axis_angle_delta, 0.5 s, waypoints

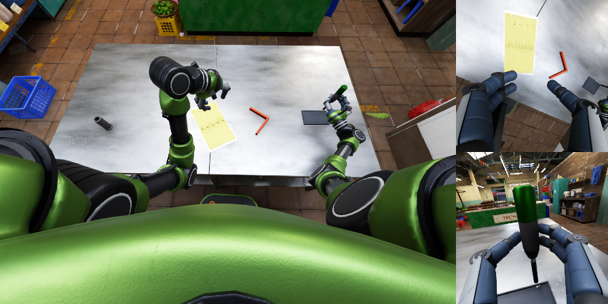R 685 -528 903, 99 -14 5, -13 -99 -2, 23, tips 0 -24 145, 12 16 146, -12 17 146. L 475 74 1097, 30 -7 -95, 47 -85 21, 49, tips 0 34 146, 12 -32 146, -12 -33 147. Base. Camera 90 1 1577, 36 2 -93, 6 -100 0

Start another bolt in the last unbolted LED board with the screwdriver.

right position: 0.0 0.7 1.3; rotation: -0.74 0.22 0.63 4.2; gripper: 0.8; thumb: 0.0 2.1 -0.8; index: 0.0 -1.8 -0.8; middle: 0.0 -1.7 -0.7
left position: 0.0 0.0 0.0; gripper: 4.9; thumb: 0.0 -0.1 -0.1; index: 0.0 0.0 0.0; middle: 0.0 0.0 0.0
base: 0.0 0.0 0.0
